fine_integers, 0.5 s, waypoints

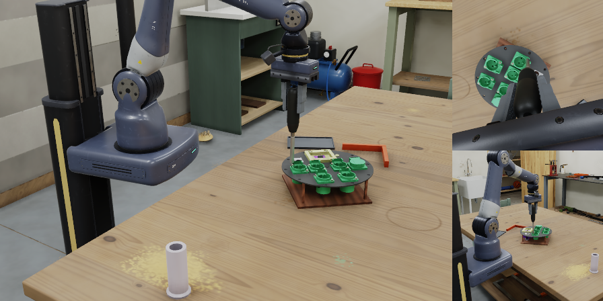R 491 31 235, 0 1 -100, -97 26 0, 31. Base. Camera 859 -1240 652, -37 85 -38, 92 39 -2
49140,3148,23515,-19076,24937,85,3120,0,0,0

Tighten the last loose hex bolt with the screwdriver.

49305,3174,22967,-19075,24938,84,0,1,-16,0
